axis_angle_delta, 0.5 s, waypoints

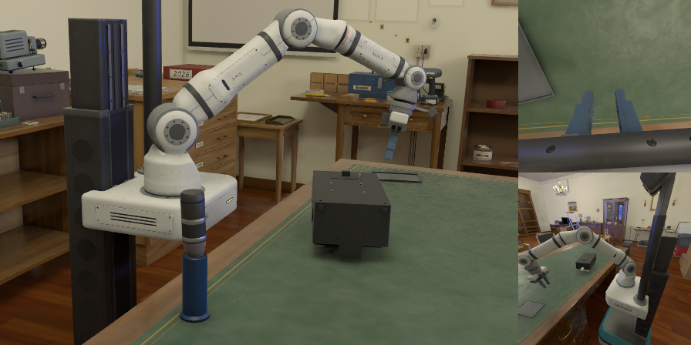R 550 365 97, -16 -18 -97, 14 -98 16, 25. Base. Camera 771 -1409 461, -31 92 -24, 94 33 3

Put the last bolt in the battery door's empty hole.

position: 0.4 9.7 -2.4; rotation: 0.46 -0.72 -0.52 20.2; gripper: 2.5
base: 0.0 0.0 0.0
